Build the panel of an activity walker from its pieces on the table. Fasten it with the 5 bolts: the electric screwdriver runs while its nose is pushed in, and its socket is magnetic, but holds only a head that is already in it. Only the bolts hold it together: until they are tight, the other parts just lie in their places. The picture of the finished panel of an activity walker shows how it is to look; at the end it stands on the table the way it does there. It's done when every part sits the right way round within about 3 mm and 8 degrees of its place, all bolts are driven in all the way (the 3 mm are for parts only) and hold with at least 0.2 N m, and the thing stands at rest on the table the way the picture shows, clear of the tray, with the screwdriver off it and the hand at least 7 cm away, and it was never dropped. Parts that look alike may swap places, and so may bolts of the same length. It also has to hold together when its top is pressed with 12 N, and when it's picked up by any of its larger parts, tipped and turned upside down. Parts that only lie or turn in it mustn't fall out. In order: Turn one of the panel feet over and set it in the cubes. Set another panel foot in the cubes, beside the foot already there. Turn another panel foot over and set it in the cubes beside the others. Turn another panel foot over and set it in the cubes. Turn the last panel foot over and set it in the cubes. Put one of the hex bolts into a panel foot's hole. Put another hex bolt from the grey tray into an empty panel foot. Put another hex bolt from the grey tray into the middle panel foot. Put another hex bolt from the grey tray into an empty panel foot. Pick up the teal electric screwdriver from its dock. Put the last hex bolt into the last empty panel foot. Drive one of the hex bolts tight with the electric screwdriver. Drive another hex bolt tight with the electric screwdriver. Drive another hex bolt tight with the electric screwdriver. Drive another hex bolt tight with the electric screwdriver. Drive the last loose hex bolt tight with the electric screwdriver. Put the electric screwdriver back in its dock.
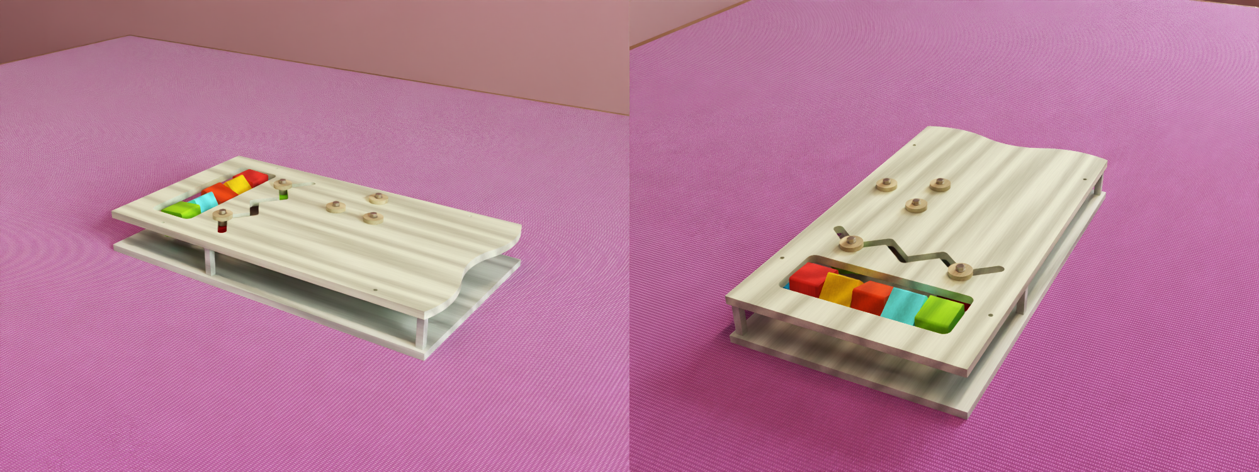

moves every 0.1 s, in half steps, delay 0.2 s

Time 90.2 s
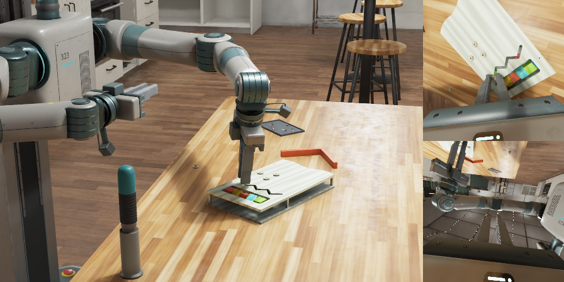C519 R461601651544500590410500544016e347598574 L516667669494596526520527406016e497597734

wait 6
L499502504
L499506504
L500508502
L500508502
L500506500
L500504498
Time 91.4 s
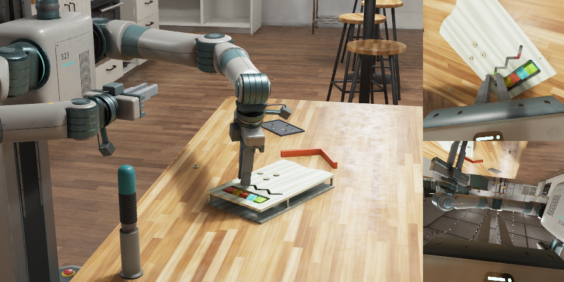C519 R461601651544500590410500544016e347598574 L516668669494596526520527406016e497598734

L500502498
L499504496
L499504496496500497500
L496504497493500496500
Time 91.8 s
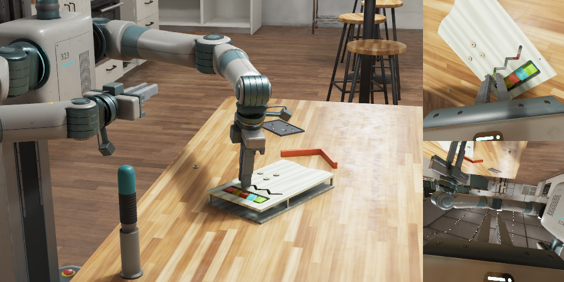C519 R460601651544500590410500544016e347598574 L516668668494596526520527406016e497598733

L498502498480500496500
L498502500471500494500
L498502502461500492500
L495500503459498492500
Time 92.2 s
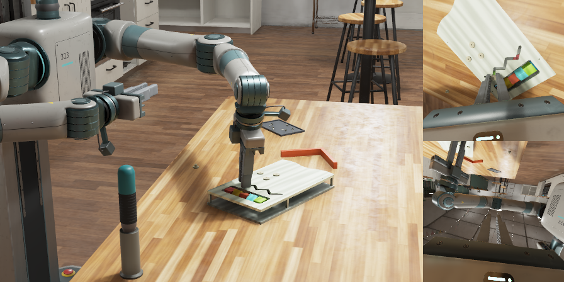C519 R460601651544500590410500544016e347598574 L516669668496597523521524405016e498598735

L495500503468500496500
hold
hold
hold
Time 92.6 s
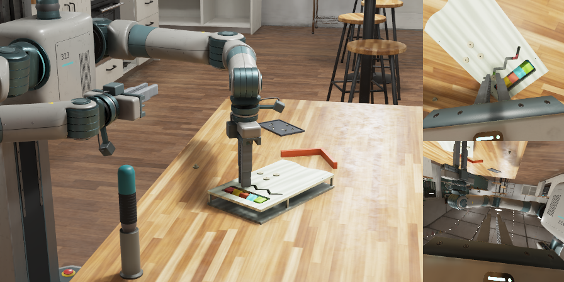C519 R461601651544500590410500544016e347598574 L516669668500600502522502402016e507599752

hold
hold
hold
hold
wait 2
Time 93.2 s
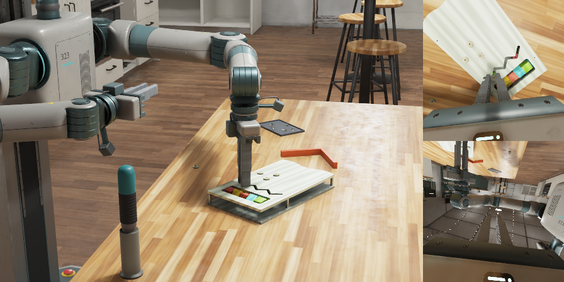C519 R461601651544500590410500544016e347598574 L516669668500600500521500402016e507599753

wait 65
L496500501
hold
L496502499
L498502498
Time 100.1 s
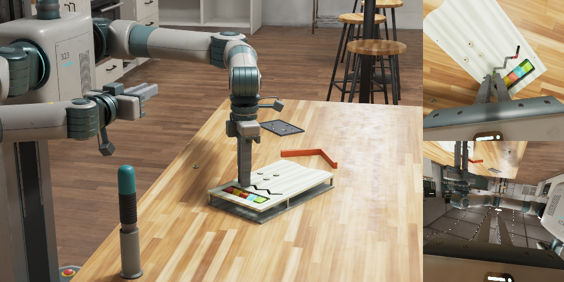C519 R461601651544500590410500544016e347598574 L516670668500600500521500402016e507600753

L496502497
L496502499500500500515
L496502499498500500510
hold
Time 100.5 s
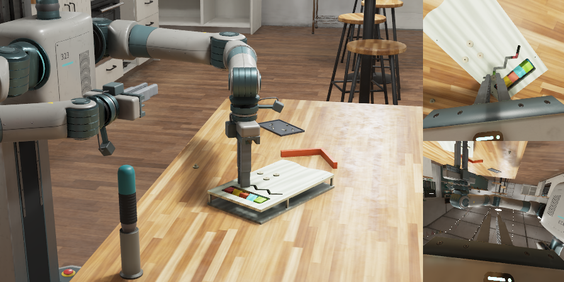C519 R461601651544500590410500544016e347598574 L516670668500600500521500402021e507600753

hold
L497496504
L497476504e499498496
L494452509
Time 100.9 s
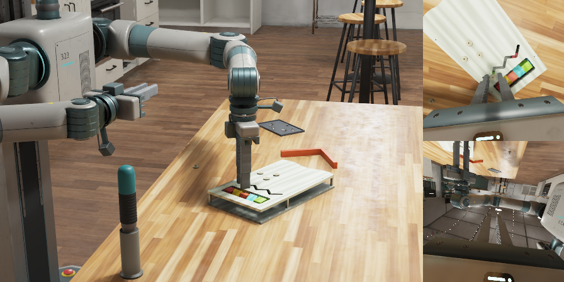C519 R461601651544500590410500544016e347598574 L515670668500600500521500402026e507600753

L481430531
L466426558
L452438586
L444456603500500500503
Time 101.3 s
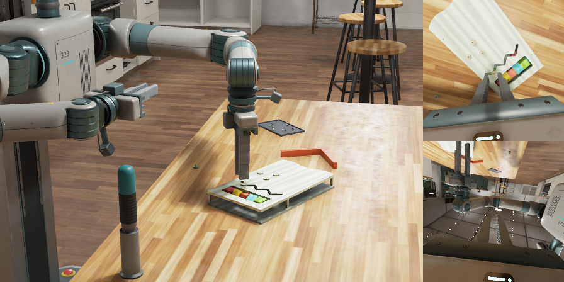C519 R461601651544500590410500544016e347597574 L514663670500600500521500402026e508598754

L438474612
L436488616502500502497
L435494617
L435500619
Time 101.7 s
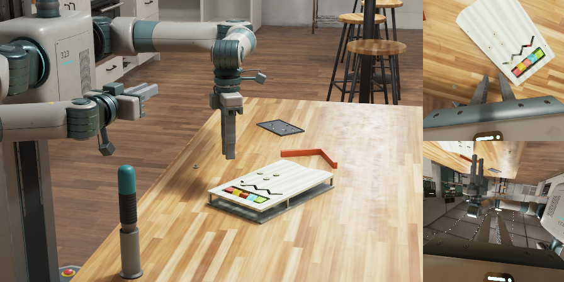C519 R461601651544500590410500544016e347597574 L505656686501600499521499402029e512593769

L435502619
L437508620
L438518616e500508592
Re502508498 L441532608
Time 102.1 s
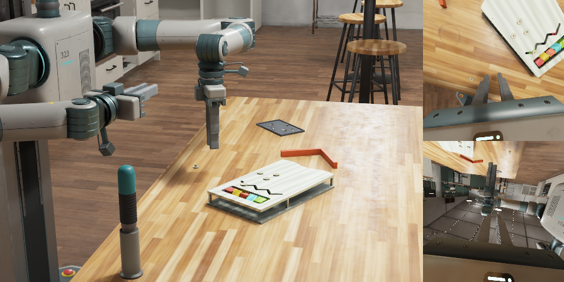C519 R461601651544500590410500544016e347597574 L495656705501600499521499402025e515594786

L447556591
L459570571
L472578545
L487566524
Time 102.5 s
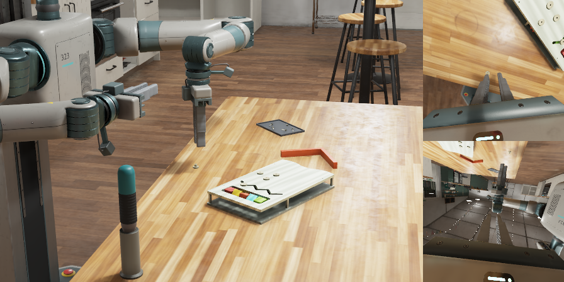C519 R460601651544500590410500544016e347599574 L486662722500600499521499402025e515596801

L494542509
hold
hold
hold
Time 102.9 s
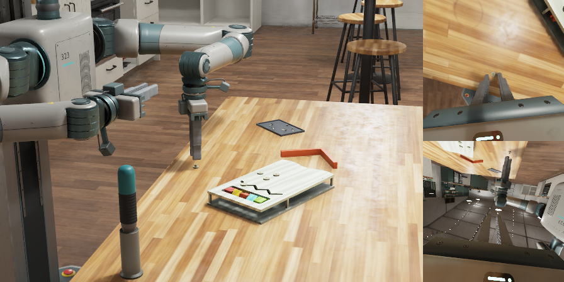C519 R461601651544500590410500544016e347598574 L483672726500600500521500402025e514603805

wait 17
L500506502
L502516500500502498489
L500526500
L498530500
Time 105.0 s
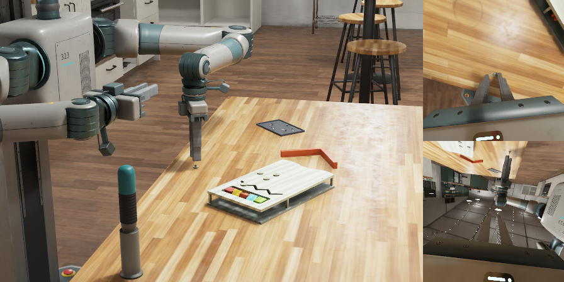C519 R461601651544500590410500544016e347598574 L483673726500600500521500402022e514604805

L498528502
L500520502
L500512502
hold
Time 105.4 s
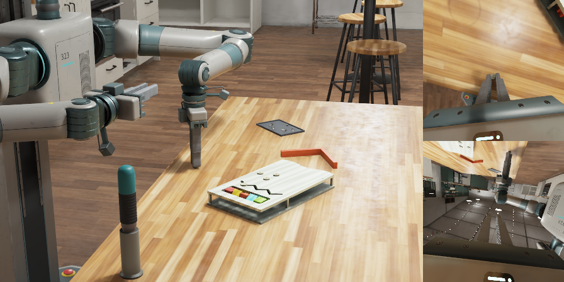C519 R461601651544500590410500544016e347598574 L483678725500600500520500402014e514607804

L498502502498498500486
hold
hold
hold
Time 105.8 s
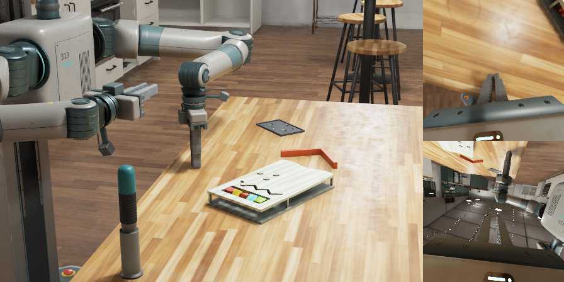C519 R460601651544500590410500544016e347598574 L484679725500600500521500402007e514608804

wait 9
R504498511500500500512 L500490500
R516500530 L498466502500500502500
R530500555 L498434500492496511500
R541500582e571502490 L499404496481488525500
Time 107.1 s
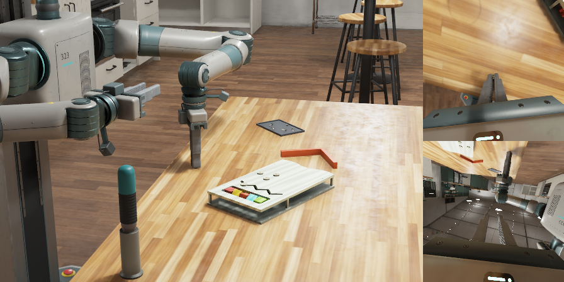C519 R461601651544500590410500544028e347598574 L484678725500600500521500402006e514608805

R547498601 L500390490467478540500
R551498612 L503384486461472551500
R553498613e609504496 L504386482456470554500
R551498610 L503386476456470556500
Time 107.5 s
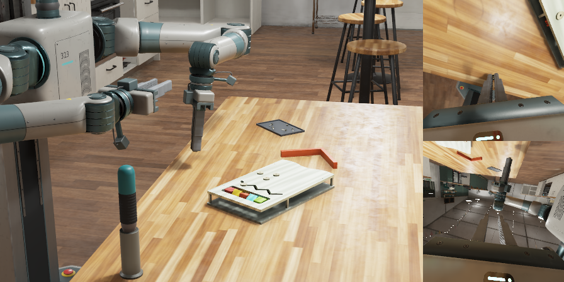C519 R468602664544500590410500544028e357599573 L483663724487598488529493405007e513603812

R547498601 L502388470454470556500
R540496586 L502390468454470558500
R528496563 L503394466454468558500
L503396464454468558500e473544554
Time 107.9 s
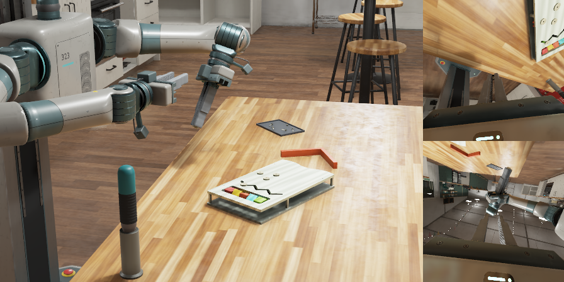C519 R477602682544500590410500544028e375600573 L484645720462584461549483414007e509605828

R505498515 L504396460456468558500
L505396456454468558500
L504394450454468558500
L505398446454468558500
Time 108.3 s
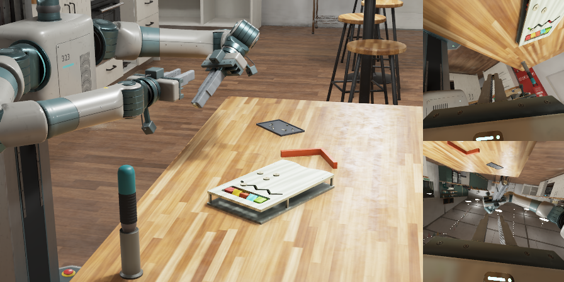C519 R480601688544500590410500544028e383601574 L485628714448556435569483430006e504612837

L500402439454470556500
L494408429456472554500
L485422425464476546500
L478444428476484530500
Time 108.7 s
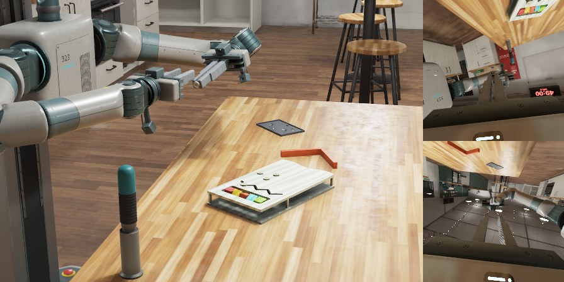C519 R480601688544500590410500544028e384601574 L486611705449520416584492447006e501622840

L475468442487490516500
L480486465
hold
R498498502
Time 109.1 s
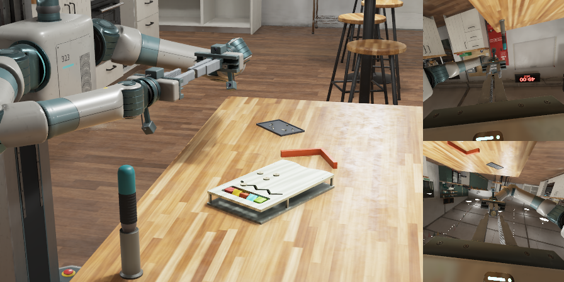C519 R480601688544500590410500544028e384601574 L483603694455501411589500455006e502629834

hold
hold
hold
hold
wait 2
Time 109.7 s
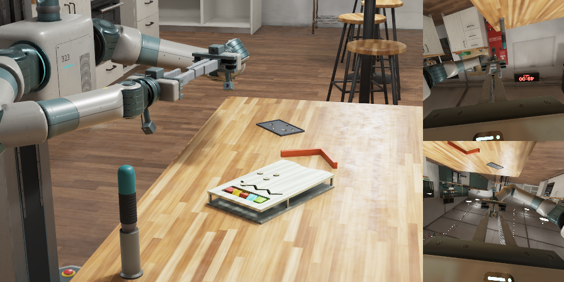C519 R480601687544500590410500544028e384601574 L482602693456500410590500456006e502629833

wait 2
R499500504
R503500513
R508502522500500500496
R511502529
R512502529e535496507
R507500524
R505498517
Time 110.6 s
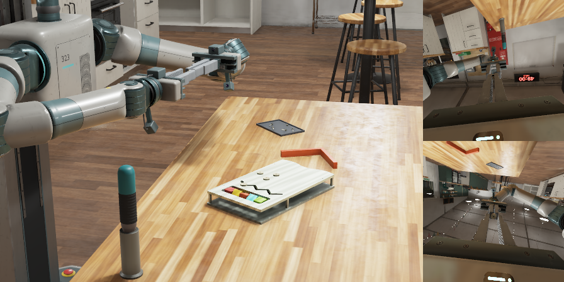C519 R481602690544500590410500544024e387601574 L482602693456500410590500456006e502629833

R500500508
hold
R499498504500498500476
hold
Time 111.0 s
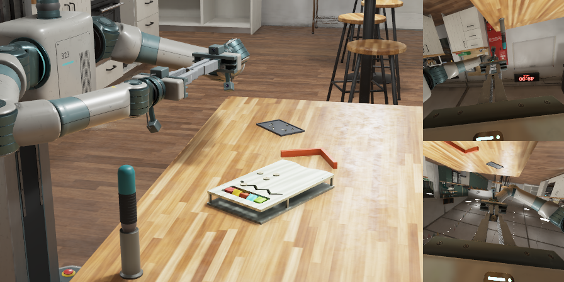C519 R482602693544500590410500544024e390601575 L482602693456500410590500456006e502628833

hold
hold
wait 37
L496498499500502500514
L496498499500502500509
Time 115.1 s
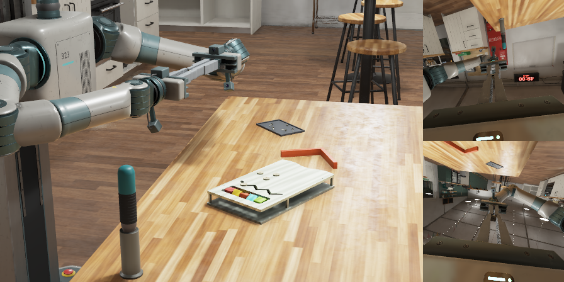C519 R482602693544500590410500544016e390601575 L482602693456500410590500456007e502628834

hold
hold
R498502491 L503496513
R498512469498500500500 L517496536
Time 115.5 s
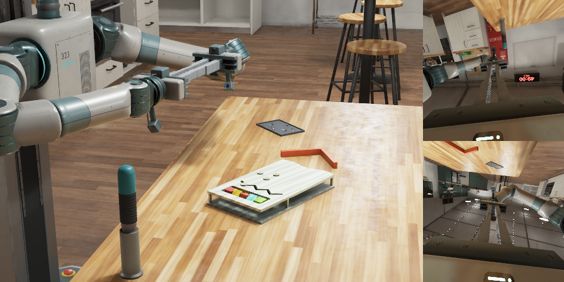C519 R482602693544500590410500544016e390600575 L482602693455500411589500455016e502628833

R511528447486496497500 L535500568502498498500
R532546435468490496500 L550510596504496499500
R554562435450484494500 L559522610509494498500
R570572439436482493500 L567532614513492497500
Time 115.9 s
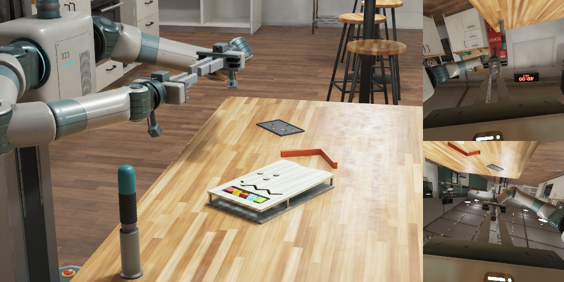C519 R483605687543502590410502543016e387601574 L486602699456501410590500456016e500629837

R579578441428480492500 L571540612515490497509
R583578441424480491500e594402538 L571544610517490495500e451472580
R585578442424480491500 L570548608517490495500
R586578446424480491500 L572550607517490495500
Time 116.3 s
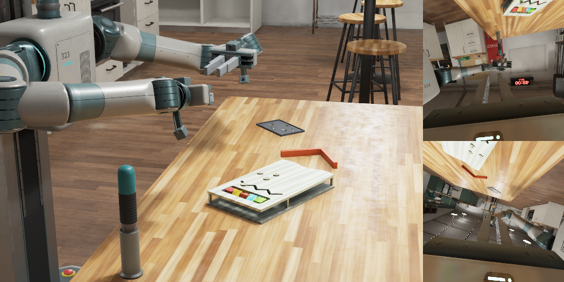C519 R494617677534531589406519529016e395589576 L497608717461508408592502461025e492627852

R586578448424480491500 L573552605517488495500
R584578450424480491500e607420575 L573554605517488495500
R582578449424480491500 L571554604517488495500e465474544
R578580448425478489500 L570554606517488495500
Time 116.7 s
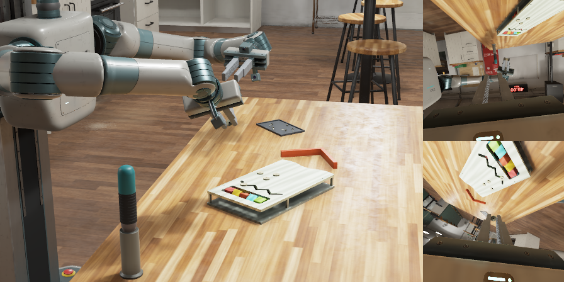C519 R509630668526564572405531507016e412576584 L510617735467518407594503467025e484623864

R575582452425478489500 L570552606517488495500
R570588457425478489500 L571552604519488496500
R562596466429480490500e595478593 L571552604519490496500
R552604474436482491500e586508579 L573552603519490496500
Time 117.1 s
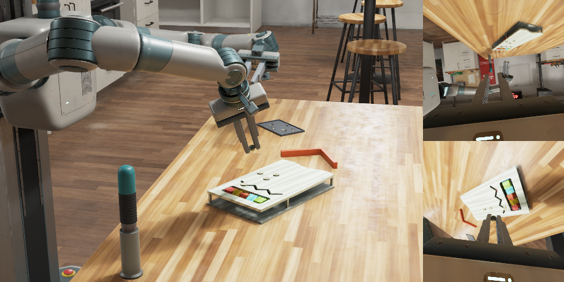C519 R522644659522587543408533481016e428564597 L522626753474527407596503474025e477619871

R537602481453486492500e569540553 L573552603517488495500
R520588490 L573550601518488493500
R509562498 L573550601520488494500
R502532500 L573552605520488494500
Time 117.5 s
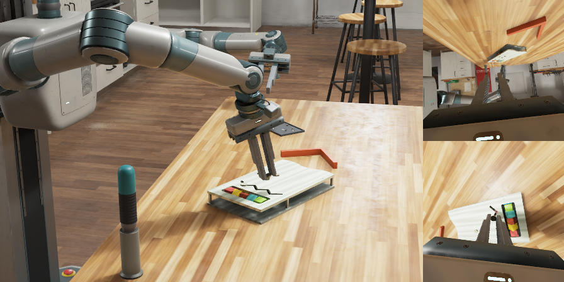C519 R531660654523596513412527461016e442563610 L535635770480536409598503480025e475616874

L571554604519488496500
L571560602517488495500e515498489
R498500502 L568566597517488495500
L565574593519488496500
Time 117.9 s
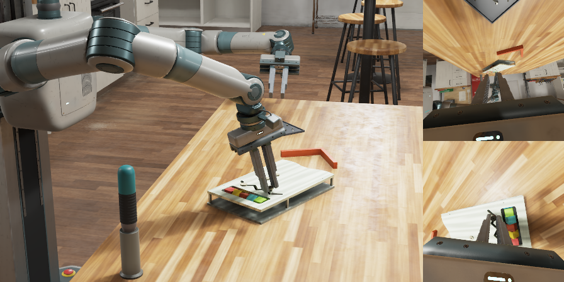C519 R531666654524596511412527460016e445568611 L547644787487546412599502487025e475616874

L557588583517488495500
L550602567515490497500
L534606546511494496500
L520594524
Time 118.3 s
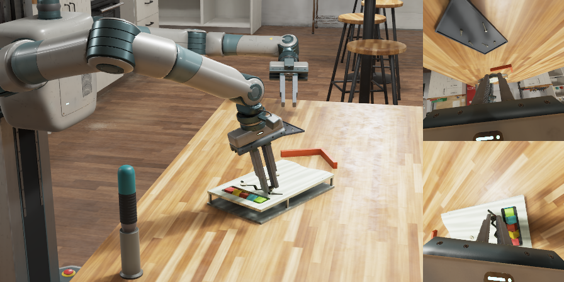C519 R532667654524596511412527460016e445568611 L558657802494554416600501494025e477617872

L507568507504498499500
L500536500
hold
hold
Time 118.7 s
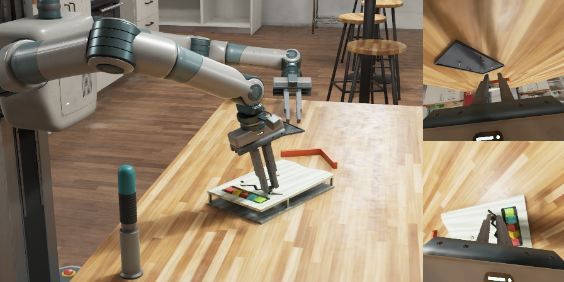C519 R532667654524596511412527460016e445568611 L562671807496557418600500495025e479622868

hold
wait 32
L496500499
R497502495498498500500 L496504499
R499506496 L496510499500502500491
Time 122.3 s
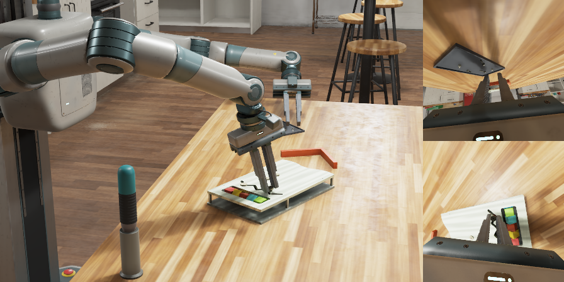C519 R532667654524596511412527460016e445568611 L562673807496557418600500496025e479623868

R499508496 L498516500
R499508496 L498520500
R497506495 L498516500
R495504497 L498510500
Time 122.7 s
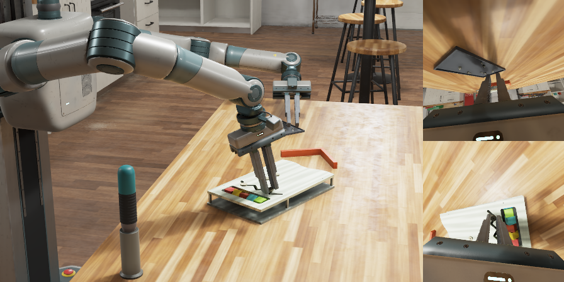C519 R532668654524596511413526459016e445569611 L562674807496557418600500495016e480623868

R495502497
R494502499
R494502499499500504500
R496502499496500511500
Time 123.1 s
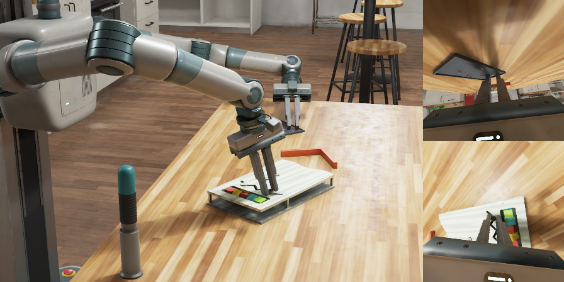C519 R531668654524596511413527459016e445569611 L562676807496557418600500495016e480624867

R498502500489500522500
R500502500483500531500
R502500500483500535500
R502498500485500532500
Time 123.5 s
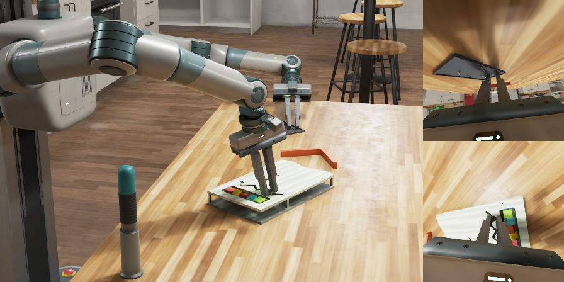C519 R531669654519598509411521459016e447570613 L562676807496557418600500495016e480625867

hold
hold
R496498499498500502500
L495502497500500498484
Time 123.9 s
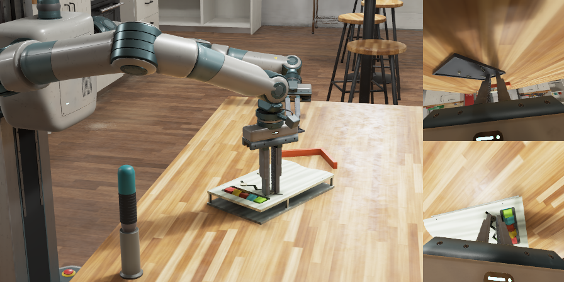C519 R532669654501600501409501458016e456572624 L562676807496557418600500495016e480624867

hold
L496502499
L496502499502502500500
hold
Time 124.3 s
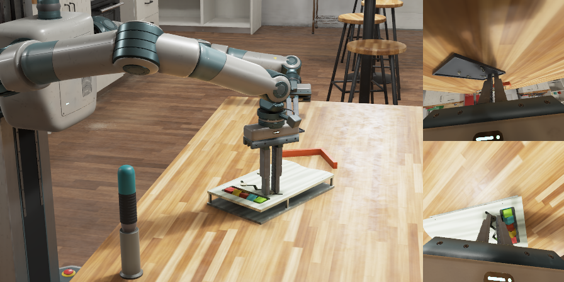C519 R532669654500600500409500458016e456572625 L562676807497557418600499495006e480625867

hold
hold
hold
R498498500
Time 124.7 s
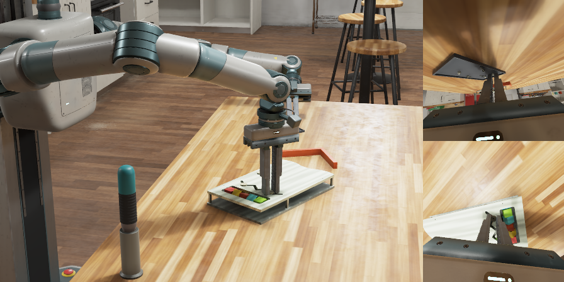C519 R532669654500600500409500458016e456572625 L562676807496557418600499495006e480625867

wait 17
R498500498
R497502495
R497504495
R494504499
R494504499
R494502499500500500514
R496500497500500500510
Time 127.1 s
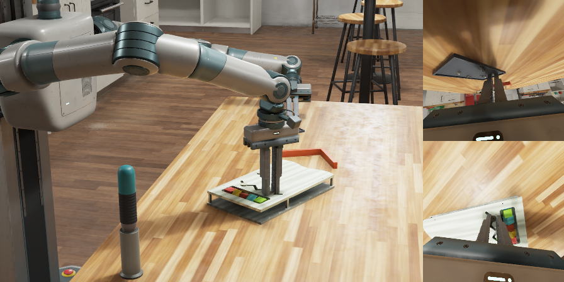C519 R532670654500600500409500458016e456572624 L562676807496557418600499495006e480625867

hold
R496482499 L496486499
R493456496 L495458497
R476426489 L492422490505502497500
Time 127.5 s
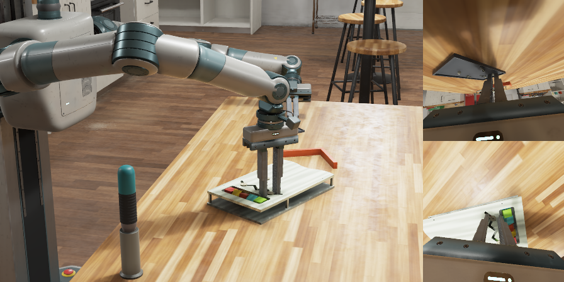C519 R531670653500600500409500458026e456572624 L562676807496557418600499495006e480625867

R452406474 L490392480509506494500
R425402456 L484386460517510489500
R410410443500500500536e421432435 L477396434523514486500
R399424433 L469420410528516483500
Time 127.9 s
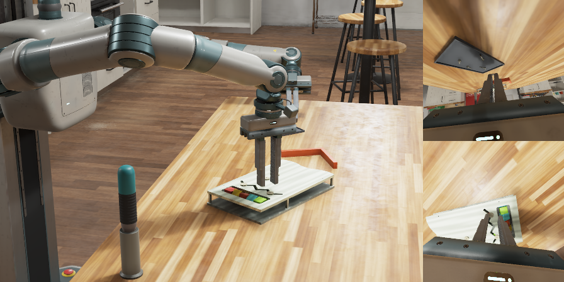C519 R528661652500600500409500458026e452566621 L561667806496559419600498494006e479620870

R392434429 L465440393528518481500
R386442426 L460460384529520479500
R385446426e393490415 L457474379531520480500
R382448427 L455484379531518480500
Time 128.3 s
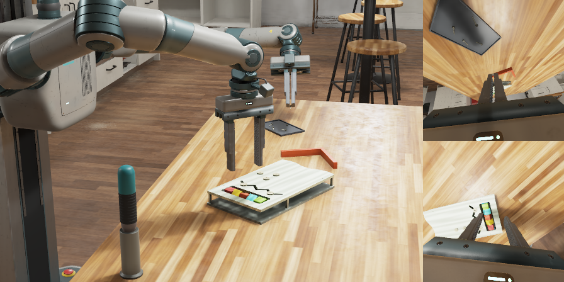C519 R513647642501600500409501458062e437555609 L557653793495571429598491484006e480613870

R380448427 L455490379531518480500
R380450427 L457494379531518480500
R380450429 L458496377531520480500e567488420
R382450429e380504449 L458496375531520480500
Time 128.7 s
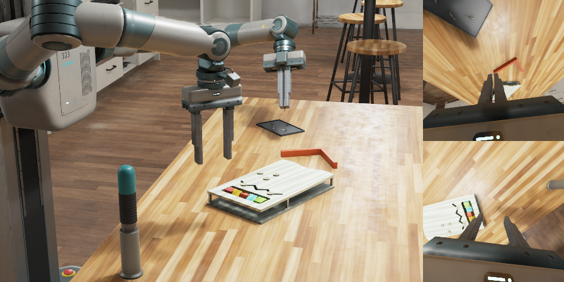C519 R494639630501600500409501458062e418553595 L550649774497582443595484472006e487611864

R382450429 L458496375531520480500
R384448429e383532452 L458496377531518480500
R384452427 L458500377531518480500
R387456424501502504500 L457500379531518480500
